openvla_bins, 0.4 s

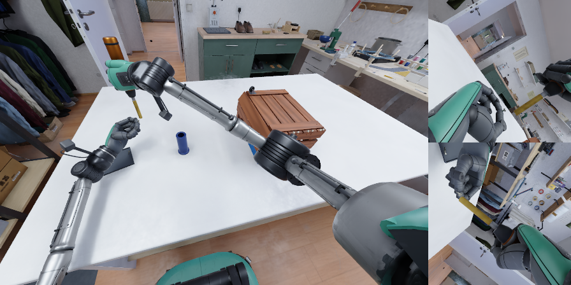R -267 -218 464, -23 -59 78, -96 26 -9, 0, tips 34 65 102, 20 39 66, 5 37 66, -9 34 62, -22 32 59. L -271 -75 528, 87 -45 20, 48 66 -57, 0, tips 18 -39 106, 19 -52 108, 7 -45 65, -10 -42 57, -21 -41 52. Base. Head -14 37. Camera 1243, 4 -67 -74

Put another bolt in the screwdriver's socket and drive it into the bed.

120 130 127 135 127 128 0 128 128 128 128 128 128 128 128 128 128 128 128 128 128 128 128 128 128 128 128 128 0 128 128 128 128 128 128 128 128 128 128 128 128 128 128 128 128 128 128 128 128
